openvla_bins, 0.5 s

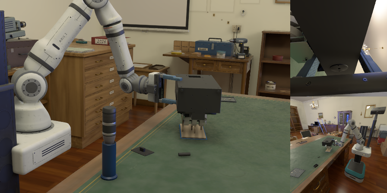R 123 -21 1332, 83 16 -54, 3 -97 -24, 79. Base. Camera 461, 3 -97 -24

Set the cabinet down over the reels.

127 175 141 128 128 128 160 128 128 128
